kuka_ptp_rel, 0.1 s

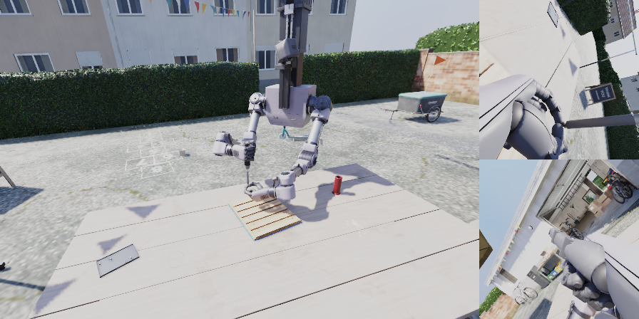R joints 37 -8 86 88 -91 32, 527 49 336, -67 74 3, 74 66 6, 0, tips 65 95 80, 21 35 64, 5 32 59, -11 29 55, -27 39 68. L joints 29 -2 70 74 -81 35, 570 -3 123, -39 -92 7, -81 38 44, 0, tips 15 -42 108, 21 -52 109, 5 -44 67, -12 -41 60, -27 -39 54. Torso joints 407. Base. Camera 1429 536 734, -76 -51 -41, -54 84 -5

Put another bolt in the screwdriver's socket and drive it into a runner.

L: PTP_REL {A1 0.05, A2 -0.05, A3 0.04, A4 -0.05, A5 -0.01, A6 0.08}
